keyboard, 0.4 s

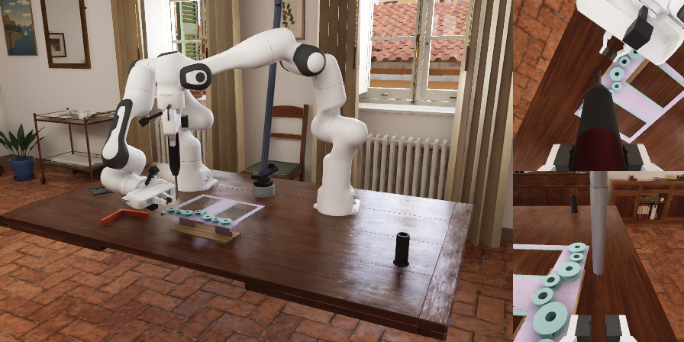R -323 532 1545, 87 19 -46, -46 0 -89, 11. L -281 313 1523, 0 100 0, -8 0 100, 37. Camera 669, 0 27 96, 100 1 0

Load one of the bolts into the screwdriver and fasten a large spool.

R> a51 f11 w65 L> a26 f28 w59 e22 x10
